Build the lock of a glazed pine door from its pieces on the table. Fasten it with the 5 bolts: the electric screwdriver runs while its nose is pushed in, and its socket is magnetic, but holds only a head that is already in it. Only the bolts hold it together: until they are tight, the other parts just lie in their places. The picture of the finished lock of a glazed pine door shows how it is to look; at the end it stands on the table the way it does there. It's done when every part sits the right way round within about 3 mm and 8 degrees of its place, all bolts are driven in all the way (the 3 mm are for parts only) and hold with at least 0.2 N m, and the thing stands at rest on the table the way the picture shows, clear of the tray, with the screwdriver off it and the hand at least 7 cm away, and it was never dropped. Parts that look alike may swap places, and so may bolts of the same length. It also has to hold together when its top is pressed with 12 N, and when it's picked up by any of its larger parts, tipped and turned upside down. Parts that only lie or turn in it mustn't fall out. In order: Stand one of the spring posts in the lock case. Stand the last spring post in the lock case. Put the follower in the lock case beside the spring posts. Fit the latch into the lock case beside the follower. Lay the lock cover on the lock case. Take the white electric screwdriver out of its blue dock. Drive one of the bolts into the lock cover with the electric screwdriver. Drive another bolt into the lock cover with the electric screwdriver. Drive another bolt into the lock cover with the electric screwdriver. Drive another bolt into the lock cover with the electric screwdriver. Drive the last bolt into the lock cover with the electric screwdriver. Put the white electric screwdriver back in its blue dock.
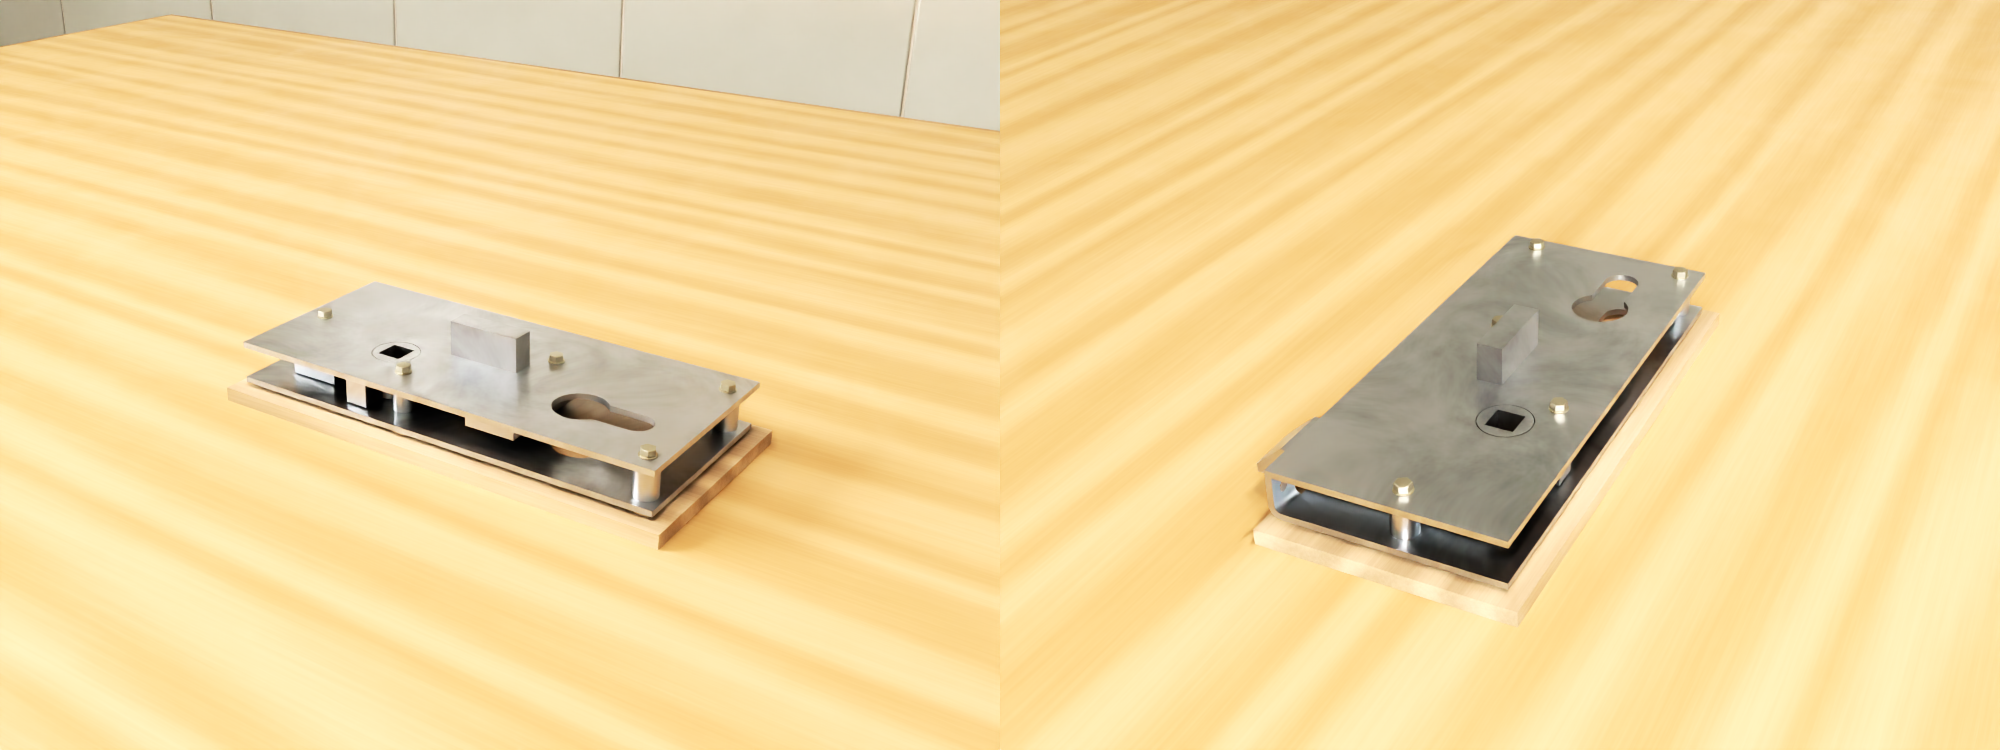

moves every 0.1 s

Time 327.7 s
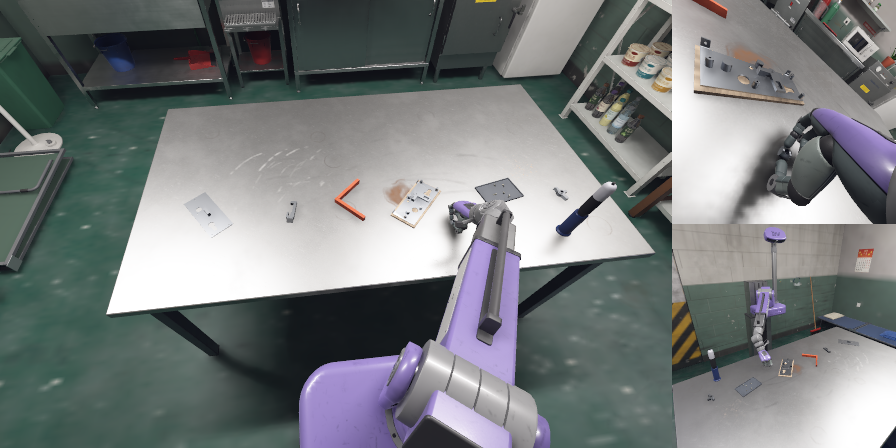C555 R601724406497600500486499599007t517528604i518567605m507533578r492530570l483531562e598664358 E494555

Rt500499500m499503508r499500505l500501507
Rr499501505l500501506
Rr500501503
Rm500501502r500501502l500501502
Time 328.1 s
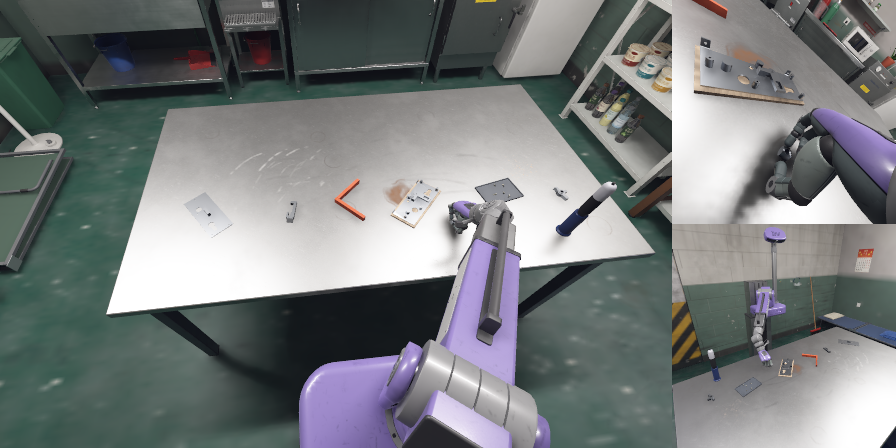C555 R601724406497600500486499599010t518527604i518568605m506536586r491531578l482532569e598664358 E494555

Rl500500502
Rl500500502
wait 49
R500498500
R500496500
R501492499499500499500
